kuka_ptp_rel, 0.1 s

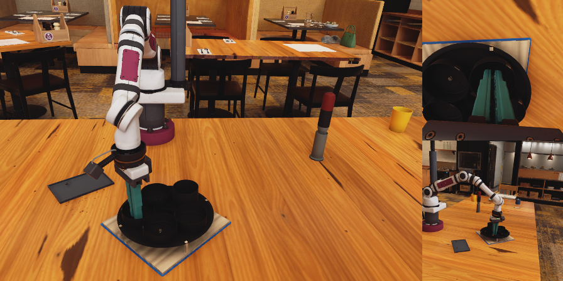R joints 2 57 69 -16 67 -145, 503 -14 45, -3 3 -100, -83 -56 1, 5. Camera 1101 59 519, -89 13 -44, 13 99 4

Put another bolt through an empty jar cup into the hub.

PTP_REL {A1 0.24, A2 -0.41, A3 0.86, A4 0.79, A5 -0.98, A6 9.61}
GRIP(0.0)
